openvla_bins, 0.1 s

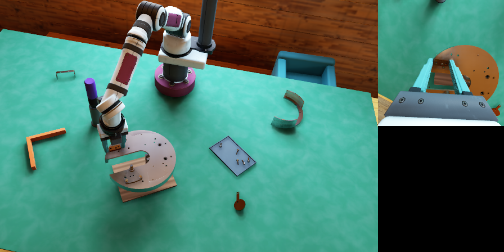R -236 65 1117, -14 47 87, 92 -25 29, 42. Camera 1042, 7 -63 -77

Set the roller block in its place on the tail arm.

129 125 123 128 128 128 133
